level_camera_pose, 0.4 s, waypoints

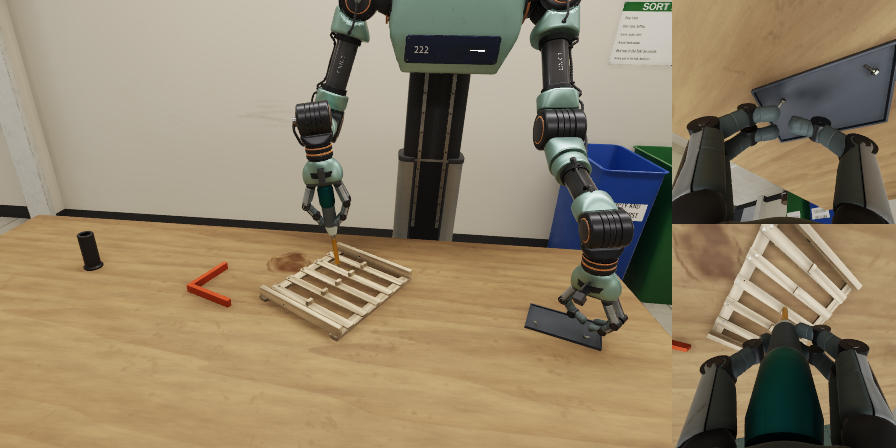R -10 419 909, 15 99 -3, 99 -15 -1, 21, tips 0 -20 145, 12 19 146, -12 16 146. L 537 574 722, 15 99 5, -60 5 80, 8, tips 0 13 129, 12 -12 130, -12 -12 131. Base. Camera 605, 0 43 90, 100 -1 0
R497605477515599497599485499021t500500500i500500500m500500500 L634643431515599505440505580008t500500500i500500500m500500500 B500500500

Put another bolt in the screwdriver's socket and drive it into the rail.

R484610489499600499600500492006t500523490i500479491m500486495 L637645430519598504441508580008m500501500
